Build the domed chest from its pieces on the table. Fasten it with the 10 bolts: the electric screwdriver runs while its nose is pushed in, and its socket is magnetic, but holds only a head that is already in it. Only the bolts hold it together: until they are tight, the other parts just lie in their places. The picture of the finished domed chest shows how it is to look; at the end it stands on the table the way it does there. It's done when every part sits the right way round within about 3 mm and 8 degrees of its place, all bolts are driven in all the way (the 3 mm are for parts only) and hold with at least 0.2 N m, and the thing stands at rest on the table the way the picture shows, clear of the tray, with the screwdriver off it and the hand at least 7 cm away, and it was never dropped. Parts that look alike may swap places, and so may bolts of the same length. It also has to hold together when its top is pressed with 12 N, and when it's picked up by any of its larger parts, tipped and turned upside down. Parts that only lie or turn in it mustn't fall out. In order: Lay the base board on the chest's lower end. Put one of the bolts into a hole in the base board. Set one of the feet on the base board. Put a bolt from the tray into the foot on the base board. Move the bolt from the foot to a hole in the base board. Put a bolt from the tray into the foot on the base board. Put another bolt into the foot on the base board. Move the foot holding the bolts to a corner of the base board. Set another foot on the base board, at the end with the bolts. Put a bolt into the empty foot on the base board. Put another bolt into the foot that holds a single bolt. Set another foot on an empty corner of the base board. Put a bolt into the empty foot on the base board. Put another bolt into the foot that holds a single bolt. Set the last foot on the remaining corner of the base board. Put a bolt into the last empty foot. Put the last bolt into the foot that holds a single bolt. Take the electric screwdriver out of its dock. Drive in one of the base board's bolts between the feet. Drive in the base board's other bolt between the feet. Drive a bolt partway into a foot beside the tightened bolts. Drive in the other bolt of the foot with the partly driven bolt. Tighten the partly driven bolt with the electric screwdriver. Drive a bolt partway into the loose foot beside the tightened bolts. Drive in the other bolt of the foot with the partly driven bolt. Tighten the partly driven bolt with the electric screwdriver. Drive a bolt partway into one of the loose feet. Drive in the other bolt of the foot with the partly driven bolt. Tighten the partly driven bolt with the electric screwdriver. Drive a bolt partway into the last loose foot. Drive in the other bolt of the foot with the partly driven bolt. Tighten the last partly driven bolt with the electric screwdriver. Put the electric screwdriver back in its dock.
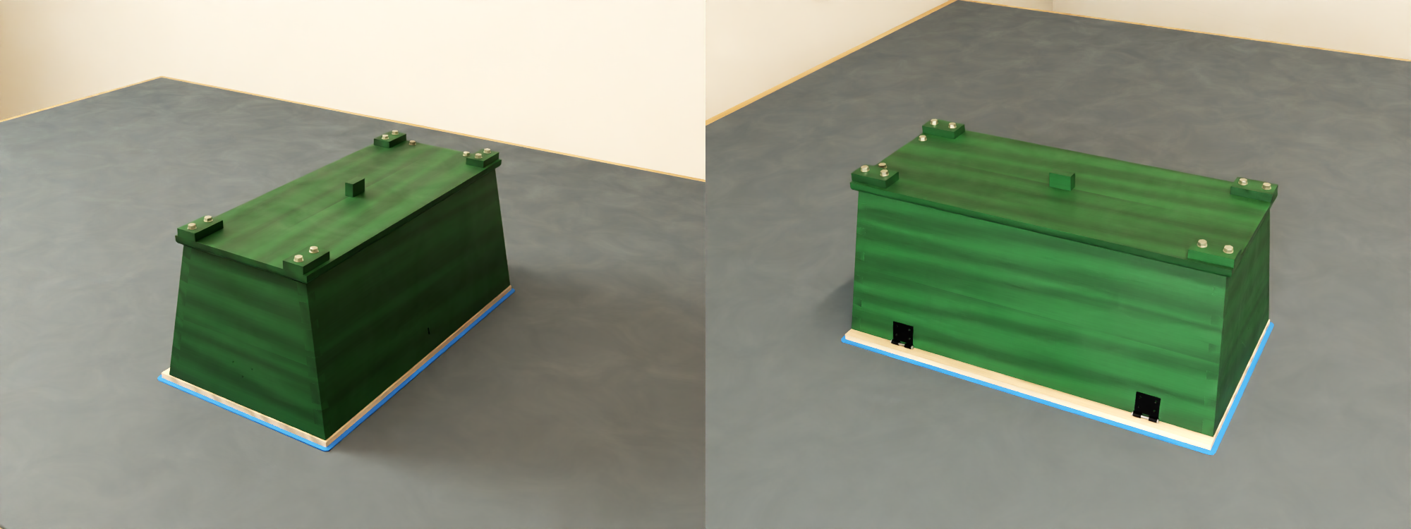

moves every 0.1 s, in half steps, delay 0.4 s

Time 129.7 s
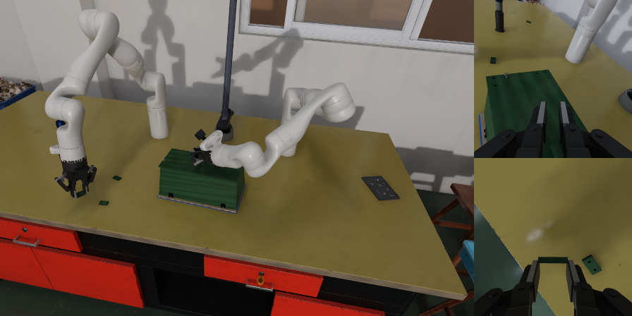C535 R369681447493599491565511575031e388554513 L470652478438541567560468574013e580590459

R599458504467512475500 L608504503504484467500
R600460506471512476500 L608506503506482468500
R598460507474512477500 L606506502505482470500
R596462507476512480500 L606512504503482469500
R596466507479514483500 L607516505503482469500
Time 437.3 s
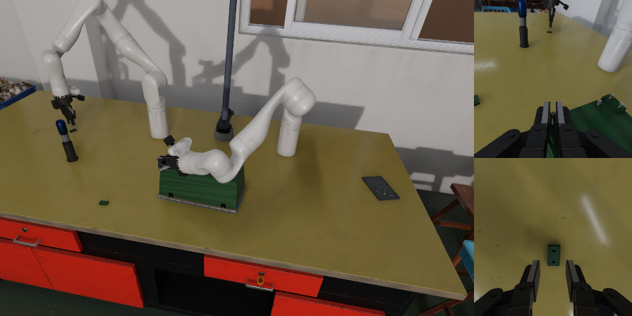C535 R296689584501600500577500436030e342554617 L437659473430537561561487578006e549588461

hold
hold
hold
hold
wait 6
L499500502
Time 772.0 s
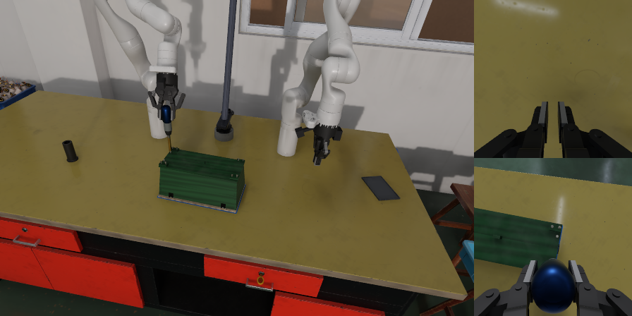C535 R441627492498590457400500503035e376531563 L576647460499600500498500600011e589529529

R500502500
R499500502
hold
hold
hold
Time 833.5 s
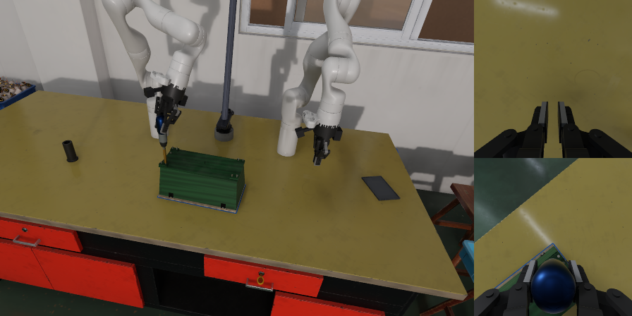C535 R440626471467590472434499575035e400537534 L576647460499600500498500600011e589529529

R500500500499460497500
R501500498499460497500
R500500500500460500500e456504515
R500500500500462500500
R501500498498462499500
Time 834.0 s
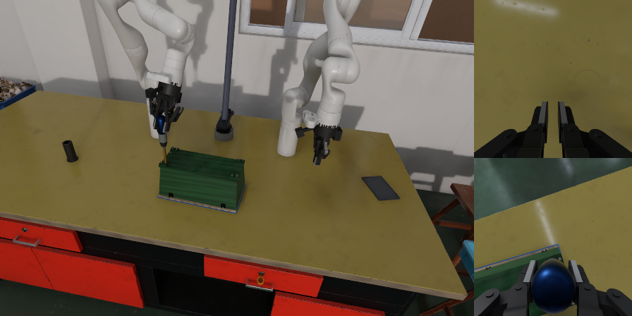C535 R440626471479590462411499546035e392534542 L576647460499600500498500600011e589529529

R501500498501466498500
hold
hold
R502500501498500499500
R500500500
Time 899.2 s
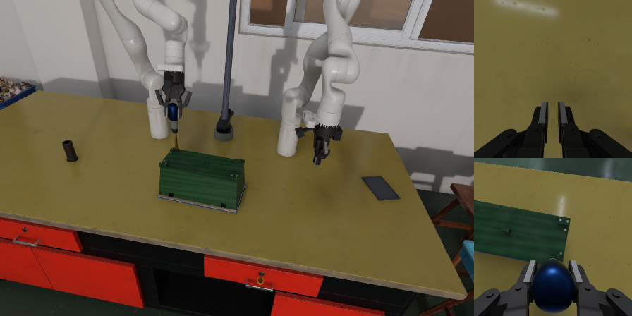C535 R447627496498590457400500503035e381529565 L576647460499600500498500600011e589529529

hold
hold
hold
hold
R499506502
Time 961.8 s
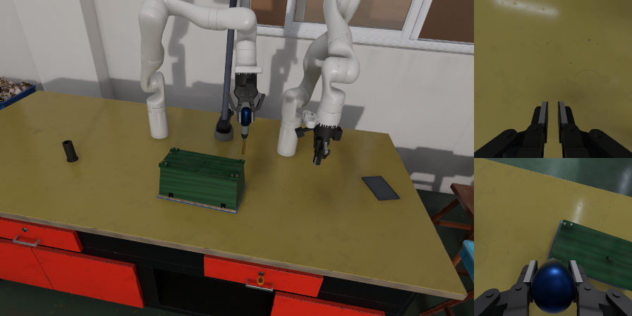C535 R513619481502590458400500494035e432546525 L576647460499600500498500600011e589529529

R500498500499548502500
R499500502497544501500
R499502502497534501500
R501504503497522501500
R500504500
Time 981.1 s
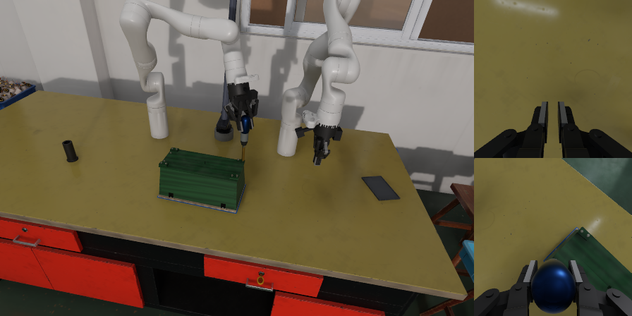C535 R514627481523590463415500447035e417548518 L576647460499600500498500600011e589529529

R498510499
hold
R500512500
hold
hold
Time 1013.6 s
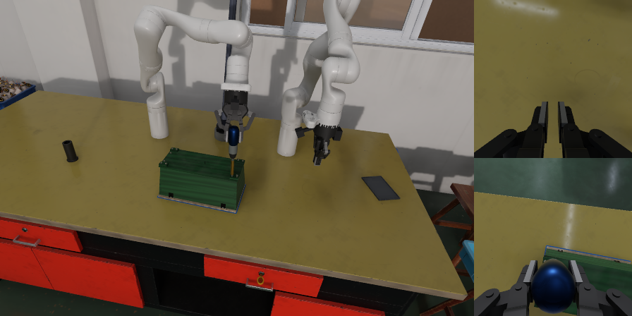C535 R503625456498590457400500504035e430553516 L576647460499600500498500600011e589529529

hold
R500500500
R499500502
R499500502
R499500502498500499500
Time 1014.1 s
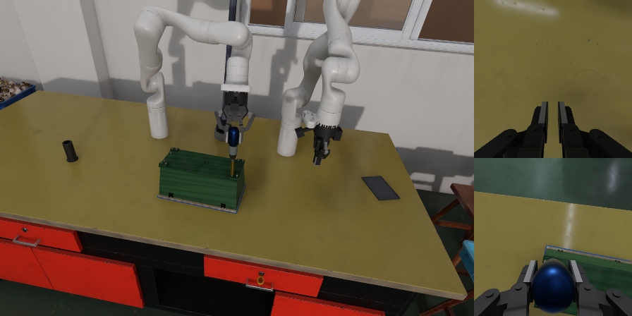C535 R503626456498590457400500504035e430553515 L576647460499600500498500600011e589529529

hold
hold
hold
hold
R499500502
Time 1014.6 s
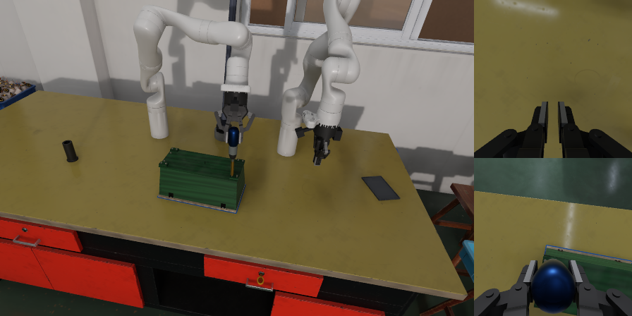C535 R503626456498590457400500504035e430553515 L576647460499600500498500600011e589529529

hold
R499498502500494500500
R500498500500480500500
R500498500500466500500
R502498501500460500500
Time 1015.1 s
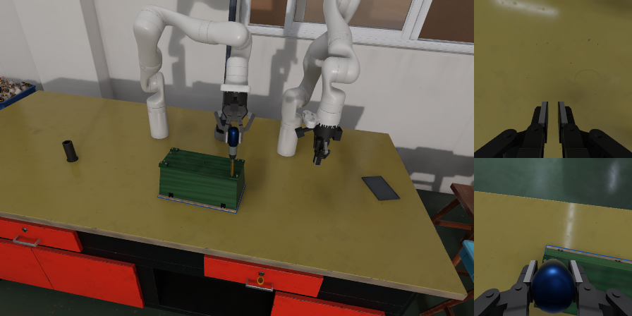C535 R503626456498590457400500504035e429552516 L576647460499600500498500600011e589529529

R502498501500460500500
R502498501500460500500e453506484
R500498500500460500500
R500500500500460500500
R502498501500474500500
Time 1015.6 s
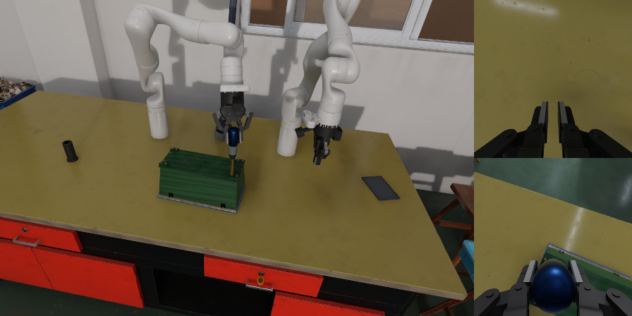C535 R503626457510590458403500476035e420551515 L576647460499600500498500600011e589529529

R500500500500502500500
R500498500500528500500
R500498500500538500500
R500498500500540500500
R499498502500540500500
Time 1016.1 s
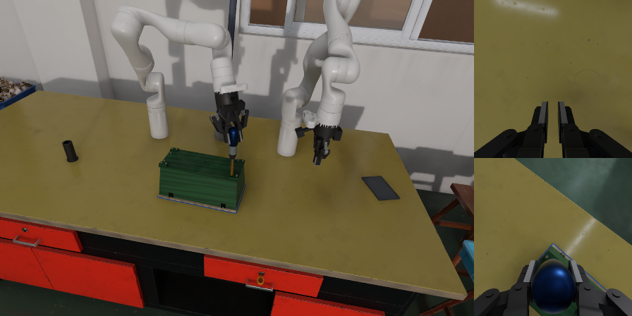C535 R504626457520590462412500452035e412553511 L576647460499600500498500600011e589529529

R499500502498540499500
R499500502500540500500
R500500500500540500500
R500500500500540500500e548514499
R499500502500538500500
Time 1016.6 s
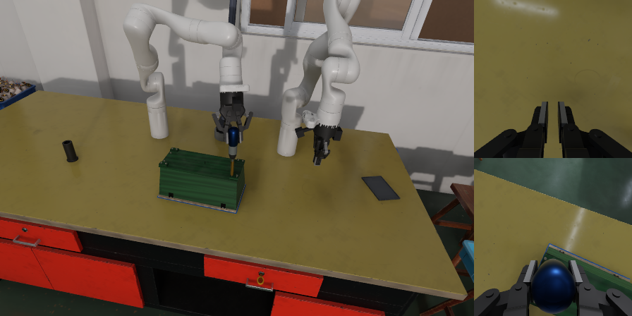C535 R503626457507590457401500485035e422551515 L576647460499600500498500600011e589529529

R499500502500538500500
R500500500500540500500
R500500500500540500500
R500500500500538500500
R499500502500538500500
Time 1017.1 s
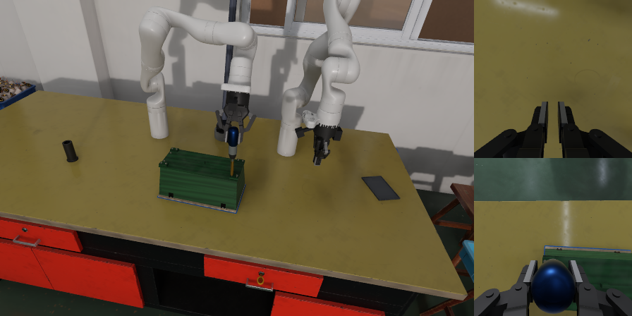C535 R503626457491590458402500520035e434554516 L576647460499600500498500600011e589529529

R499500502500534500500
hold
R500502500500506500500
hold
R500500500500500500500
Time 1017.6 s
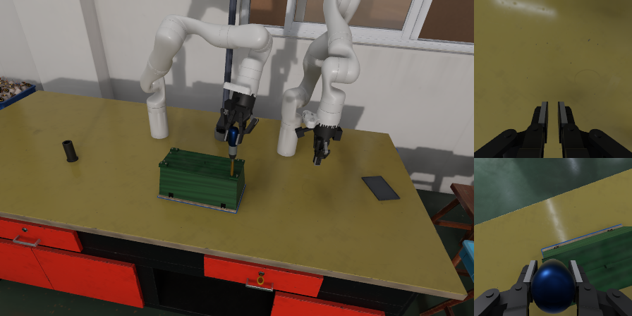C535 R502626457477590464415500553035e447559516 L576647460499600500498500600011e589529529

hold
hold
hold
hold
hold
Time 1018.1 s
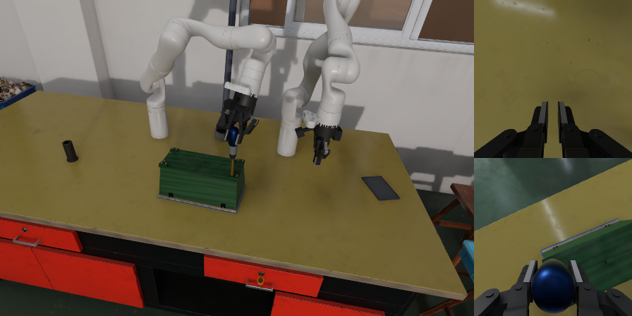C535 R502626457475590464418500558035e450561517 L576647460499600500498500600011e589529529

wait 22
R500502500
R499506502
R499508502
R499512502
R498514499
R500514500
R500512500
hold
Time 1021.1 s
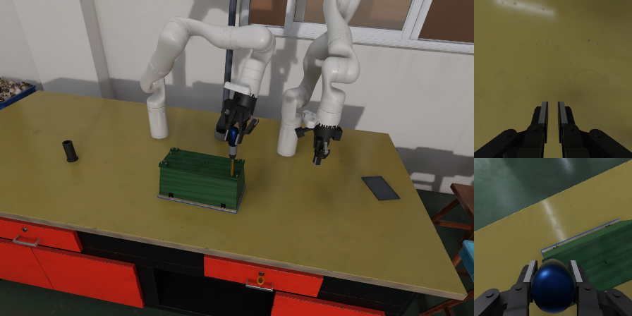C535 R502626457475590464418500558035e450560517 L576647460499600500498500600011e589529529

hold
R500512500
hold
hold
hold
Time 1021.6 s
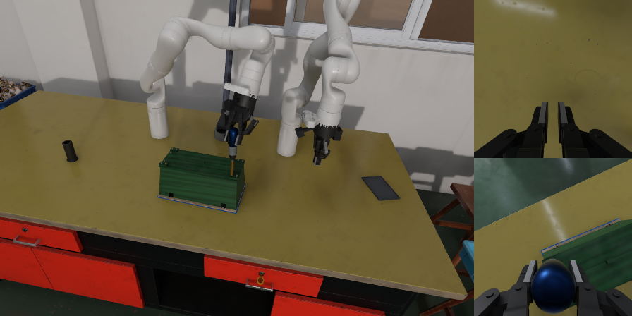C535 R502627457475590464418501558035e449560517 L576647460499600500498500600011e589529529

R500512500
hold
hold
R500514500
hold
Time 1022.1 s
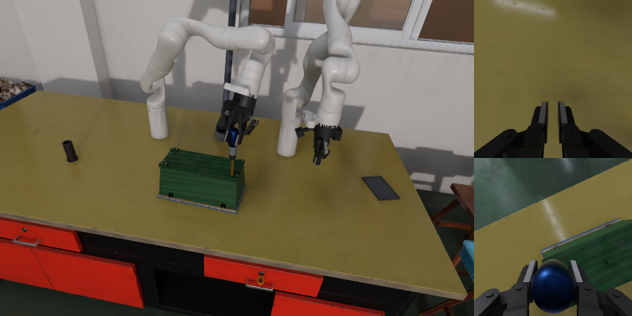C535 R502627457475590464418501558035e449560517 L576647460499600500498500600011e589529529

R500510500
R500504500
R500502500
R499500502
hold
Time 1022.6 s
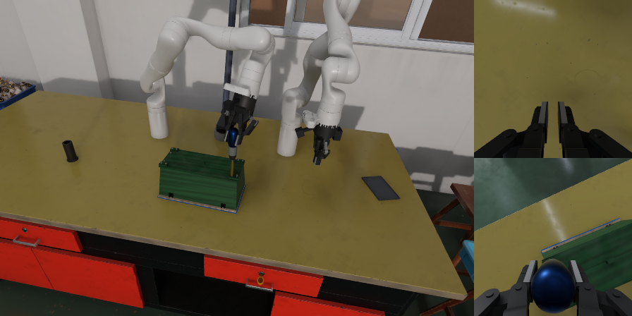C535 R502627457475590464418501558035e449560517 L576647460499600500498500600011e589529529

hold
R500502500
hold
hold
hold
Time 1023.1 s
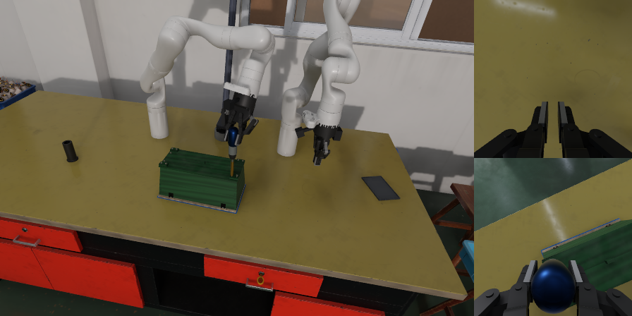C535 R502627457475590464418501558035e449560517 L576647460499600500498500600011e589529529

hold
hold
hold
hold
hold
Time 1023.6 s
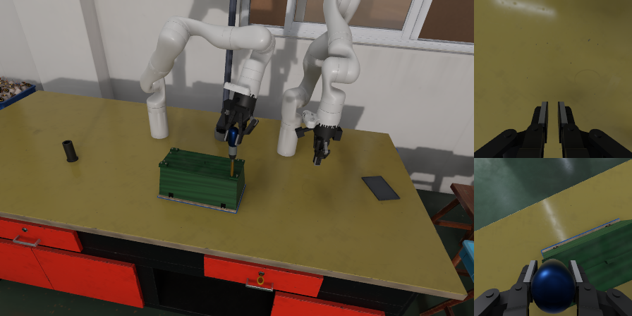C535 R502627457475590464418501558035e450560517 L576647460499600500498500600011e589529529

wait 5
R502494501
R504478500
R511462498
R523456496
R526474495
R515494495
R505496498
hold
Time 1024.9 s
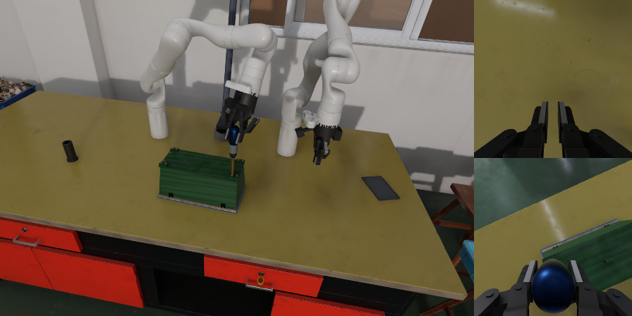C535 R503623457475590465418500558035e452561517 L576647460499600500498500600011e589529529

hold
hold
hold
hold
hold
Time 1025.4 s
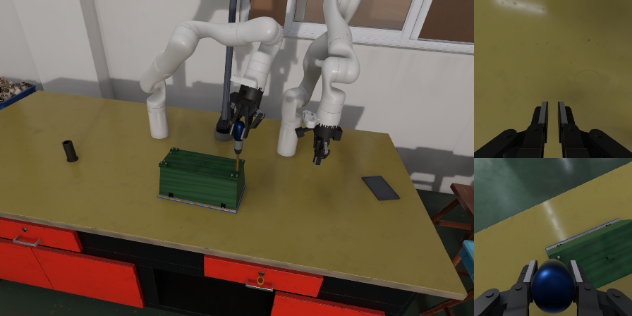C535 R507620456475590465418500558035e457564519 L576647460499600500498500600011e589529529

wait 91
R500502500
R502512501
R502518501
R504520501
R502514501
R500508500
hold
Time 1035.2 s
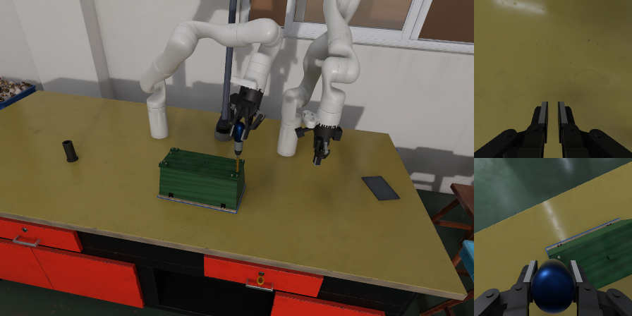C535 R507622456475590464418500558035e457563518 L576647460499600500498500600011e589529529

R500500500
R500500500
R500502500
R500502500
hold
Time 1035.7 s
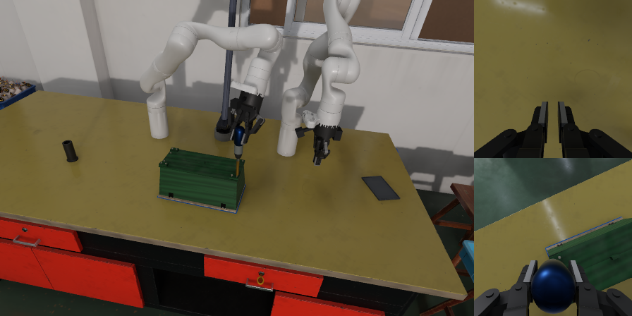C535 R507625456475590464418500558035e456564517 L576647460499600500498500600011e589529529

R500502500
hold
hold
hold
R498502499
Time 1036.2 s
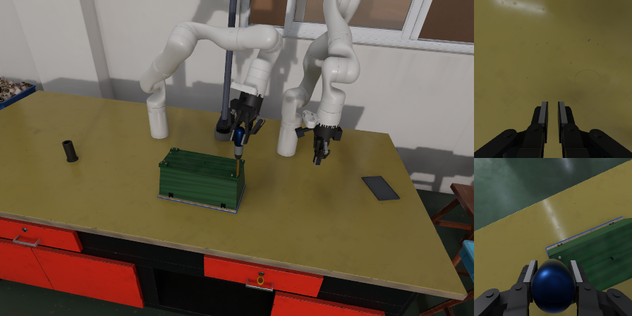C535 R507626456475590464418500558035e456564517 L576647460499600500498500600011e589529529

hold
hold
hold
R499502497500494500500
R499502497500478500500e469488492
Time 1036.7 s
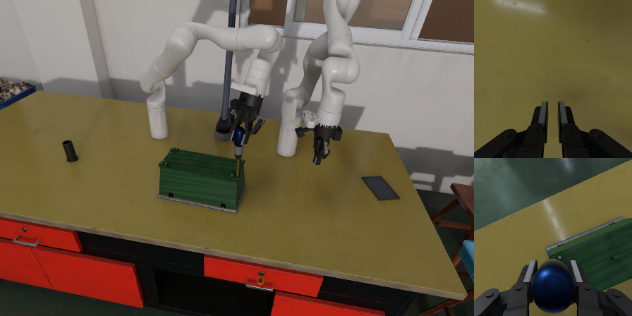C535 R507626456475590464418500558035e456564517 L576647460499600500498500600011e589529529

R499502497500466500500
R498502499500460500500
R500498500500460500500
R500498500500460500500
R501498498500460500500
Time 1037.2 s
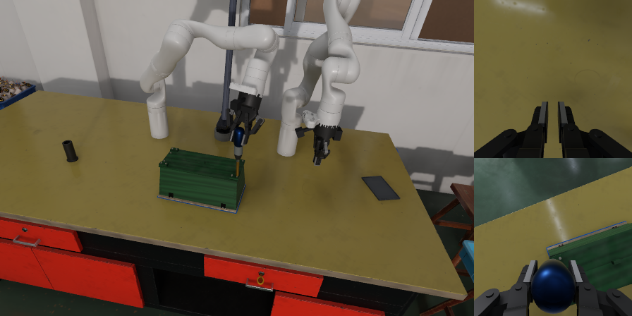C535 R507626456479590462413500549035e453562517 L576647460499600500498500600011e589529529

R501498498500460500500
R501498498500460500500
R500500500500460500500
R500500500500460500500
R500500500500460500500e452500486
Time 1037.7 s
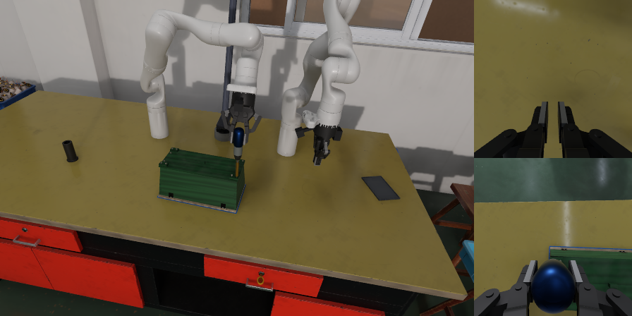C535 R507626456494590457401500515035e439555516 L576647460499600500498500600011e589529529

R500500500500460500500
R500500500500460500500
R501500498502462501500
R501500498502462501500
R498500499500466500500
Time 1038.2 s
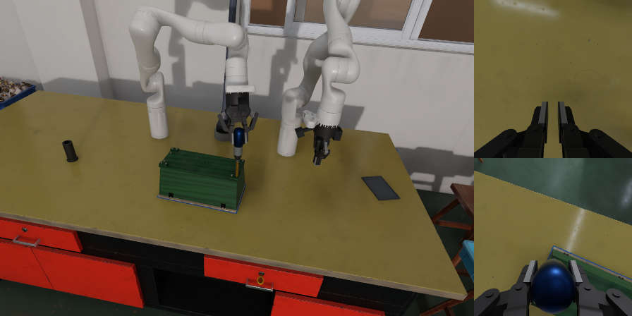C535 R508626456509590457402500478035e426553514 L576647460499600500498500600011e589529529

R498500499500480500500
hold
R500500500
hold
hold
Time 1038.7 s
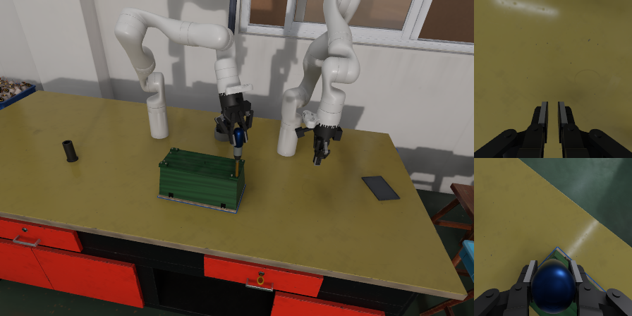C535 R508626456523590463415500448035e415555510 L576647460499600500498500600011e589529529

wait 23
R500502500
R499504502
R497508501
R497512501
R498514499
R497514501
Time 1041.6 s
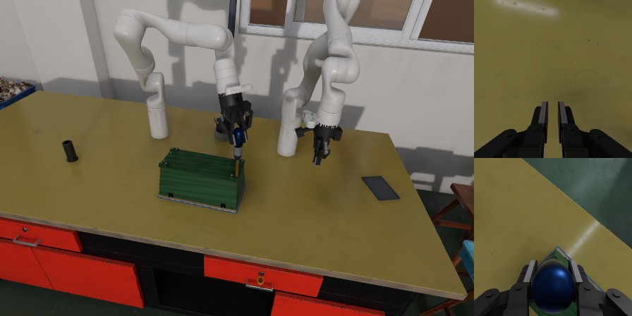C535 R508626456523590463415500447035e414555510 L576647460499600500498500600011e589529529

R497514501
hold
R500512500
hold
hold
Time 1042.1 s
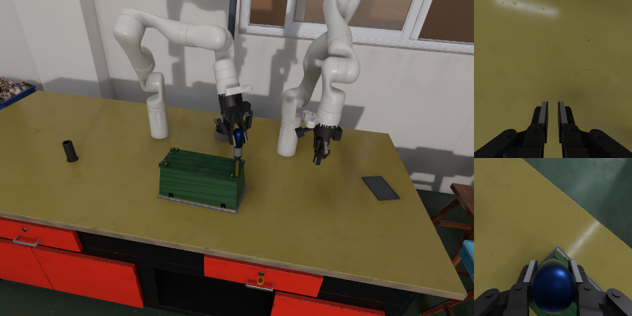C535 R508627456524590463415500447035e414555510 L576647460499600500498500600011e589529529

hold
R497512501
R497514501
hold
hold
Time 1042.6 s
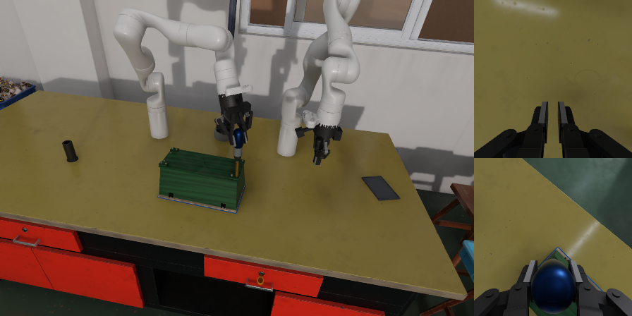C535 R508627456523590463415500447035e414555510 L576647460499600500498500600011e589529529

R500514500
hold
hold
hold
hold
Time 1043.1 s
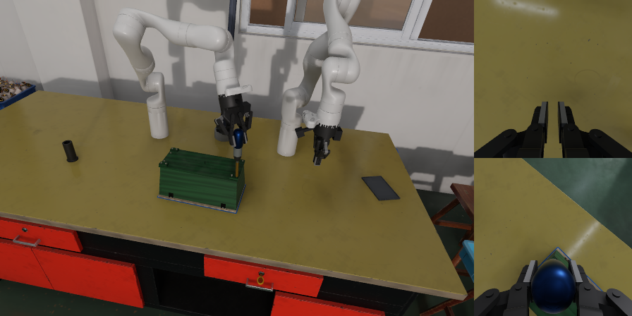C535 R508627456524590462415500447035e414555510 L576647460499600500498500600011e589529529

hold
hold
hold
hold
hold
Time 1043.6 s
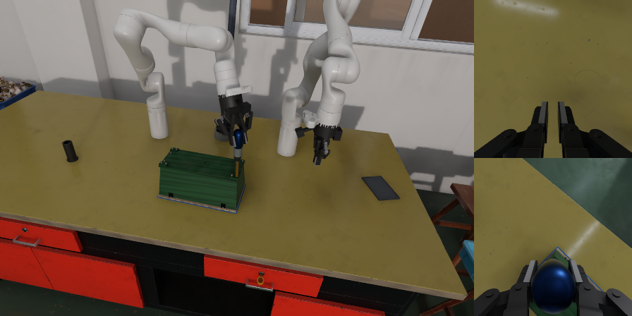C535 R508627456523590463415500447035e414555510 L576647460499600500498500600011e589529529

R498514499
hold
hold
hold
hold
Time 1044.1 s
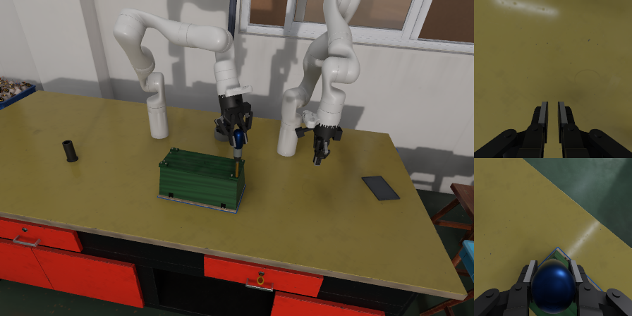C535 R508627456523590463415500447035e414555510 L576647460499600500498500600011e589529529

hold
hold
hold
R497512501
R497514501
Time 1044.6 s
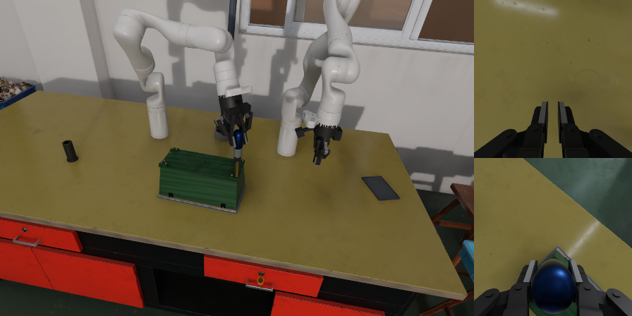C535 R508628456523590463415500447035e414555510 L576647460499600500498500600011e589529529

hold
hold
hold
hold
R498514499
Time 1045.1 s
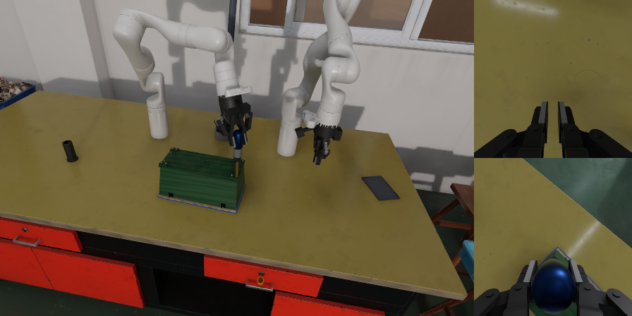C535 R508628456524590463415500447035e414555510 L576647460499600500498500600011e589529529

hold
hold
hold
R498512499
R498506499
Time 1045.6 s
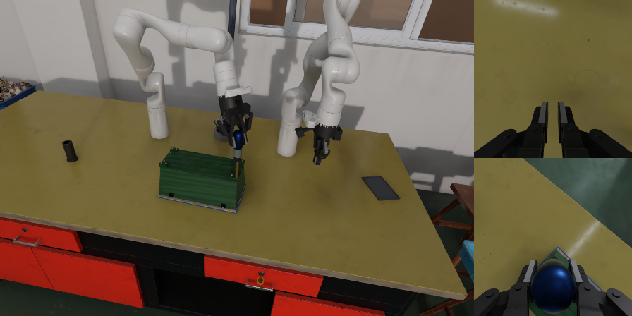C535 R508628456524590463415500447035e414555510 L576647460499600500498500600011e589529529

R497500501
R497498501
hold
hold
hold
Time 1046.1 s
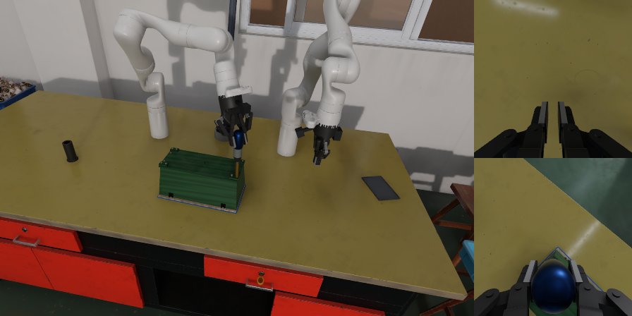C535 R508628456523590463415500447035e414555510 L576647460499600500498500600011e589529529

hold
hold
hold
hold
hold
